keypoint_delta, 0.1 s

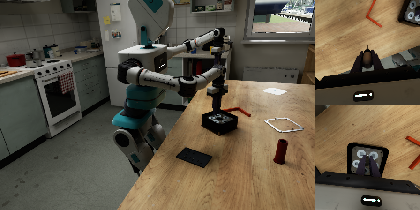R 328 562 1182, 0 100 0, 85 0 52, 15. L 409 390 1515, 1 100 0, -59 0 -81, 29. Base. Camera 650, -2 39 92, 100 5 0

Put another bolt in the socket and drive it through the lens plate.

R496474492500500501501500500 L500499500517500523483500476 B500500500
